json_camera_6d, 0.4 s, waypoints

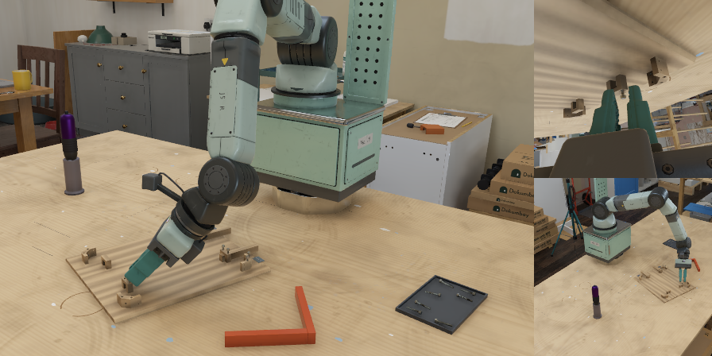R -212 155 886, -69 66 29, -8 32 -94, 14. Camera 485, 2 -95 -33
{"arm": {"position": [-0.212, 0.155, 0.886], "rotation": [0.717, 0.675, 0.172, -0.079, 0.324, -0.943], "gripper": 0.014}}

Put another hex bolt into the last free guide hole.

{"arm": {"position": [-0.058, 0.123, 0.868], "rotation": [0.891, 0.440, -0.113, -0.268, 0.309, -0.913], "gripper": 0.012}}
